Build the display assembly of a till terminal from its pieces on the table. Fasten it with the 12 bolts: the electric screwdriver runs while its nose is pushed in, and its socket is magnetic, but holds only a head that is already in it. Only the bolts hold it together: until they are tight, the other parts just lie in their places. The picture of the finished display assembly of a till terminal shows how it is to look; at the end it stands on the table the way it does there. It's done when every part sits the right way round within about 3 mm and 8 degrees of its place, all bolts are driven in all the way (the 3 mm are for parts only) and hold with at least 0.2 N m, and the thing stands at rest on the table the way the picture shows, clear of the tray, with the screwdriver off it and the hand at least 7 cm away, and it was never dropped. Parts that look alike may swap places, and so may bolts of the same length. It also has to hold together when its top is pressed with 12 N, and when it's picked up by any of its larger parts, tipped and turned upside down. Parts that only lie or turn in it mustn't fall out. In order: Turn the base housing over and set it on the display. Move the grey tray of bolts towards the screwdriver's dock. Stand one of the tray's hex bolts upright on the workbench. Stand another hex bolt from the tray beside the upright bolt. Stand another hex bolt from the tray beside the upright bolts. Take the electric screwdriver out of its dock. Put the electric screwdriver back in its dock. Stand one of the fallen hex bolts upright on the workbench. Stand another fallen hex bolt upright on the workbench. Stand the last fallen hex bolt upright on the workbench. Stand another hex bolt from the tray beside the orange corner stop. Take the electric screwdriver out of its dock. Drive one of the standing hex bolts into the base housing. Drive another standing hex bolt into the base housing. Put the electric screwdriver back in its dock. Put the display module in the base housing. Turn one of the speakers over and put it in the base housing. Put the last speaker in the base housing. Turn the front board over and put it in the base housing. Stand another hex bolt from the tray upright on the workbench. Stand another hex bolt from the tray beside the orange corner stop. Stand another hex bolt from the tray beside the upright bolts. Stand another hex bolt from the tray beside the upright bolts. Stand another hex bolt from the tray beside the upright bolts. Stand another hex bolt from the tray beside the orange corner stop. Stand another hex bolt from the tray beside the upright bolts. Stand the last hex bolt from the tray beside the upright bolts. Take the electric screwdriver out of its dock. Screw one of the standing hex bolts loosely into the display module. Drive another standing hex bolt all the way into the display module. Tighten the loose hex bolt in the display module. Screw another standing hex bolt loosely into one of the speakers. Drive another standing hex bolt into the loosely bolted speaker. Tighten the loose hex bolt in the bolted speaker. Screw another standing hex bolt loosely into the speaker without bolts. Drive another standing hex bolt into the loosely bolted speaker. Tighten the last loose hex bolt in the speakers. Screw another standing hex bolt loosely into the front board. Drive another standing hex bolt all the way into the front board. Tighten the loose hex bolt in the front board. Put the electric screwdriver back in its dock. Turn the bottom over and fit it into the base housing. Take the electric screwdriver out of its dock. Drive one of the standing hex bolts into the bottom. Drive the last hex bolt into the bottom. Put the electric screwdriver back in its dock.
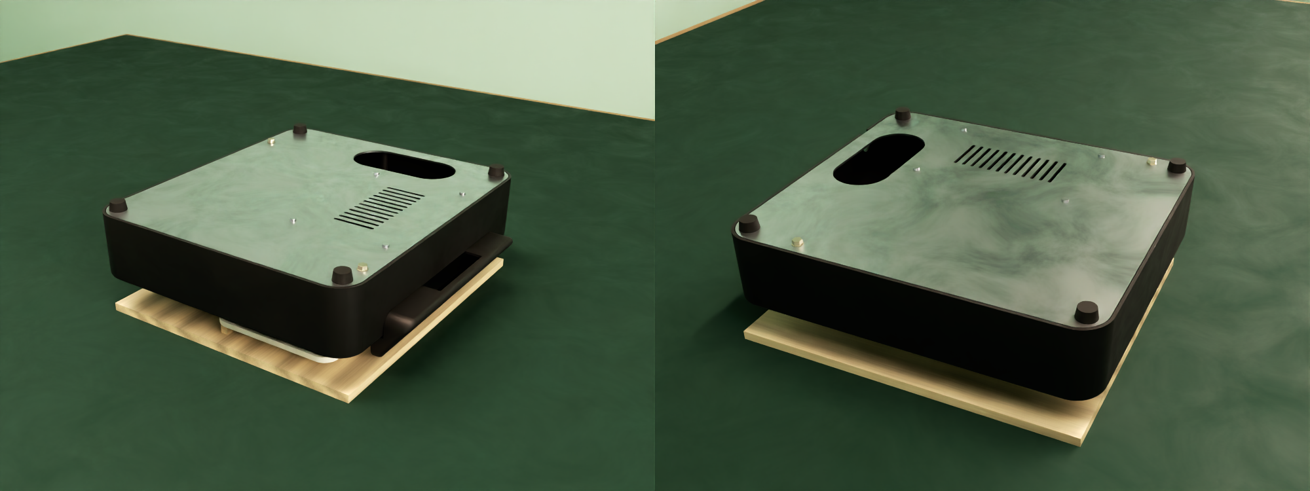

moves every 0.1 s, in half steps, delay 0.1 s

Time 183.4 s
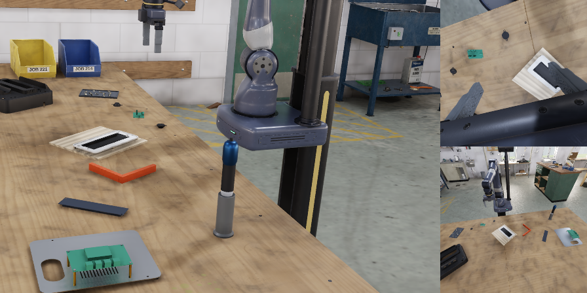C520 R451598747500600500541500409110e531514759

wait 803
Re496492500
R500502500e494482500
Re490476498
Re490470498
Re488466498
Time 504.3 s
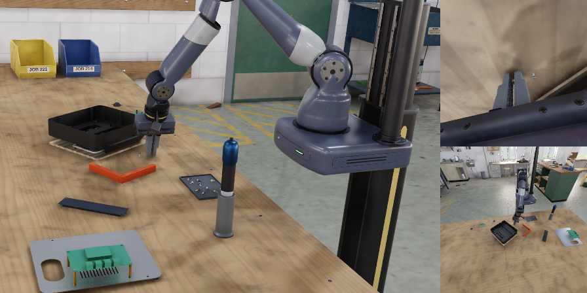C520 R460666686490597523408500460006e506535673

hold
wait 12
R500500500500500500505
hold
hold
hold
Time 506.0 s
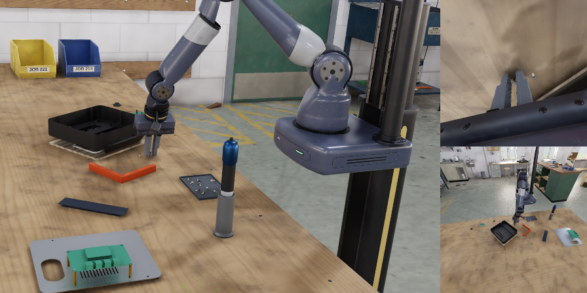C520 R460666686490597523408500460011e506535673

hold
hold
hold
hold
hold
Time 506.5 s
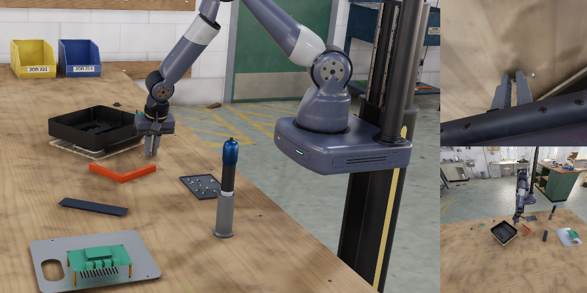C520 R460666686490597523408500460011e506535673

hold
hold
hold
hold
hold
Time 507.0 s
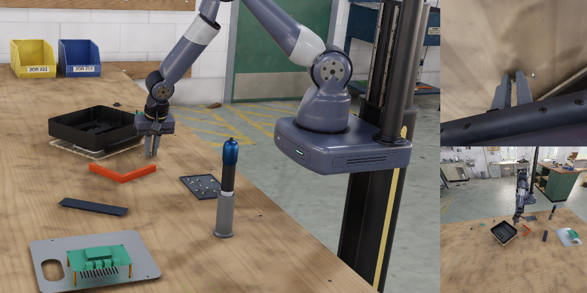C520 R460666686490597523408500460011e506535673

hold
hold
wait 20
R502496500
R502490500
R506484498500500498500
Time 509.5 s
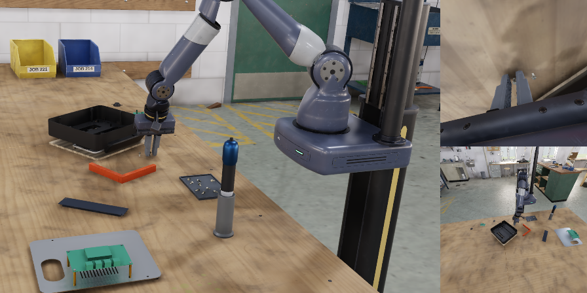C520 R460665686490597523408500460011e506535673

R514476488498496492500
R525472473498490484503
R539476453495482472500
R554482435491476460506
R562486423485470454500
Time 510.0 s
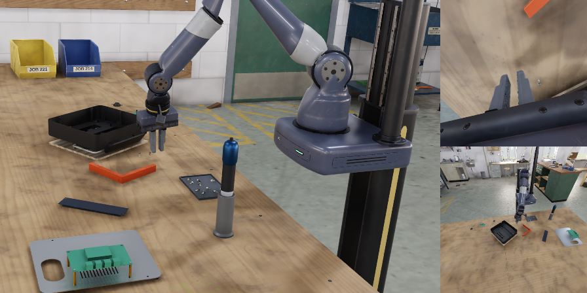C520 R467659678504598519414513451017e509531670

R568488418479468449503
R570488416473470449500
R570490422469472451500
R570488424465472451500
R566486426461474453504
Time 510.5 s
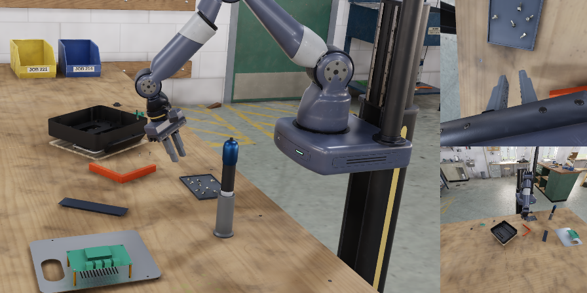C520 R485656656544590505443532424020e508534661

R560486431459478455500
R556486435457480457500
R554486437455480459500
R549488441455482461504
R539500451463488467500
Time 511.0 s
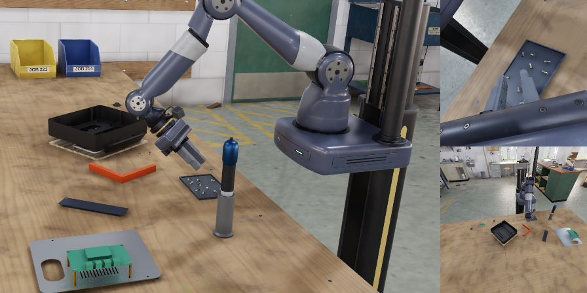C520 R500652637576563487472514405028e502544655

R529516465473492475500
R514530480482494486500
R506536492
R504530498498500498500
R504520502
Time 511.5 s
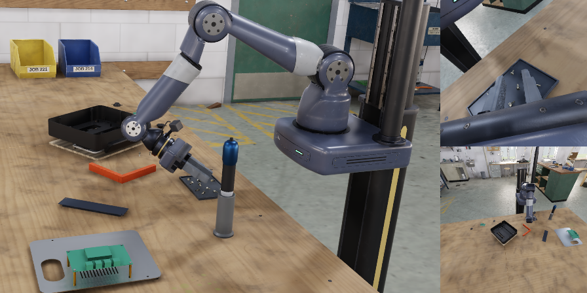C520 R505659630586547482480500402028e497558651

hold
R500502502
hold
hold
R502498502
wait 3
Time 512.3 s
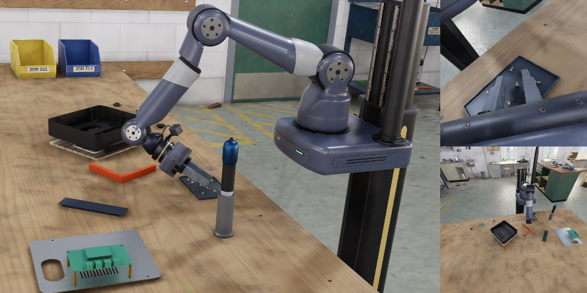C520 R505661630587547482480500402028e497561651

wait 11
R502498500500500500492
R502500500
R502502502498500502492
R500504502498502502500
R500506500500502500497
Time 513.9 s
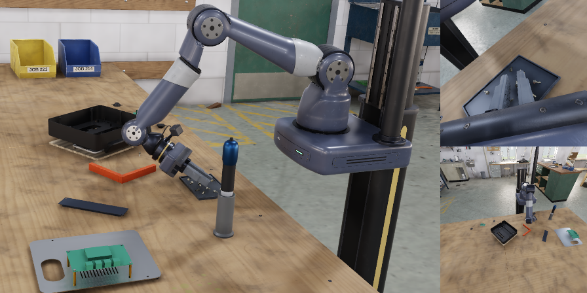C520 R505661630586547482480499402014e496561651

R500508500
R502508500
R502508502
R502506500
R502506500
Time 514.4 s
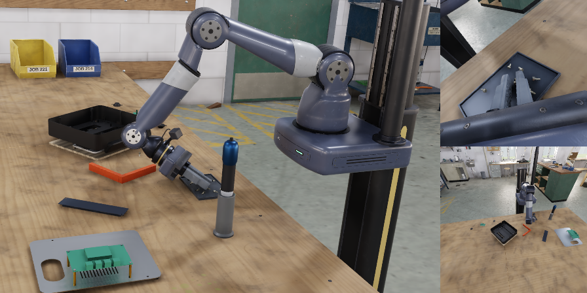C520 R505664630586547481479500402011e496563651

R502506500
R502504500
R502498502
hold
hold
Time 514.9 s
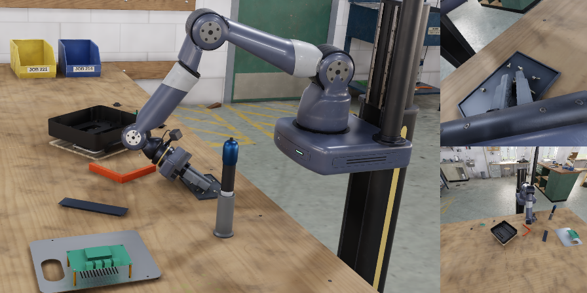C520 R505664630586547481479500402011e496564651

R500500500
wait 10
R502500502500500500496
hold
R502500500500500500496
hold
hold
hold
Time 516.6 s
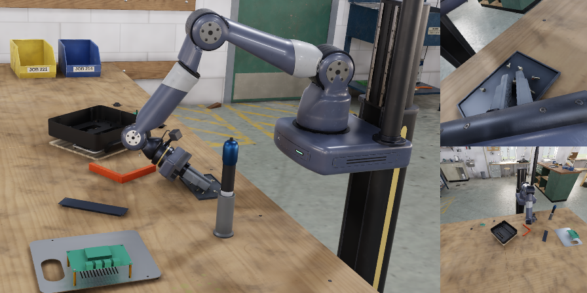C520 R505664630586547481479500402011e496564651

R502500502500500502497
hold
hold
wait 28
R502496500
R502490500
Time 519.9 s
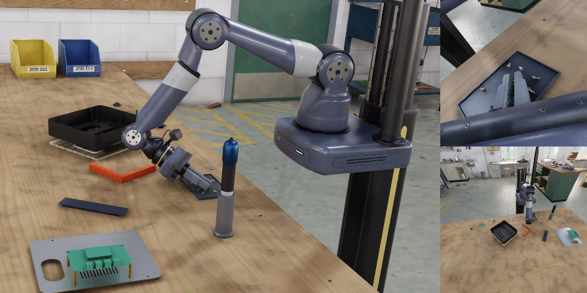C520 R505664630586547481479500402006e496563651

R500480502
R498468506504502502500
R492462514512504506500
R483468526522508513500
R475480539532512521500
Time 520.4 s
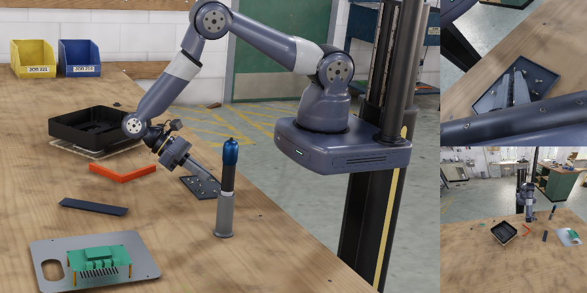C520 R503657632584551483477505403006e498557652

R469494553541516527500
R465504559545520531500
R463504561545522533500
R460502563543522535500
R460502567543524537500
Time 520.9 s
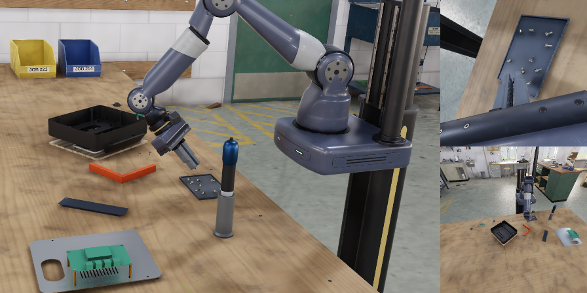C520 R495657645567574493457530415006e503543658

R458502571541528537500
R456502571537530539500
R454502573533530541500
R452502575531532543500
R452502575527534543500
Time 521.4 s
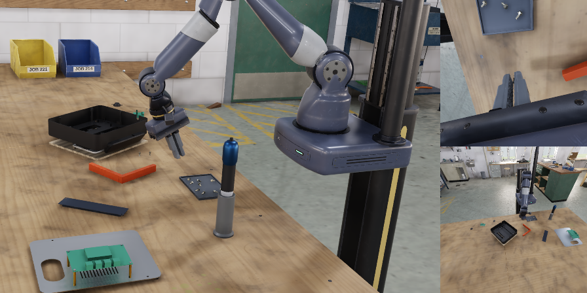C520 R481658667533594512422534448006e508533664

R452502577523534545500
R454502573519532542500
R456508563513530538500
R465516547507524530500
R479524532506516520500
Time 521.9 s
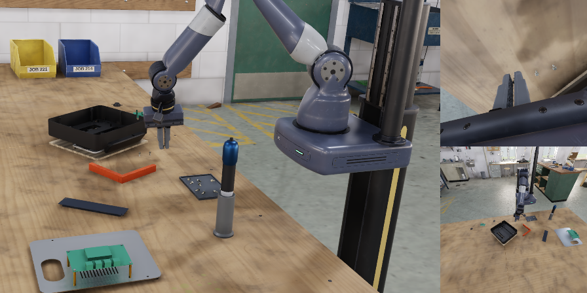C520 R469659686502597523402507480006e511529672

R490524518504508512500
R498520508
R500512502
hold
hold
